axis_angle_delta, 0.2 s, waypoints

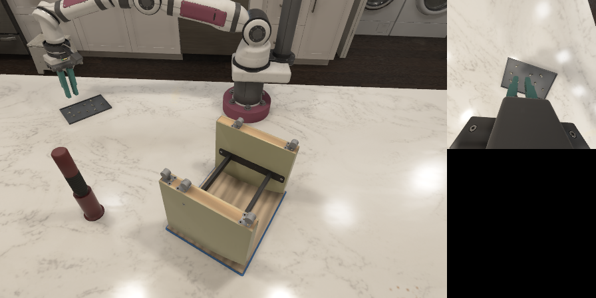R 37 -590 69, 3 -9 -100, -80 60 -8, 14. Camera 796 -96 610, -69 2 -72, -1 100 4

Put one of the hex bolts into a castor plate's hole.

position: -0.6 0.7 -0.6; rotation: 0.10 -0.10 -0.99 35.2
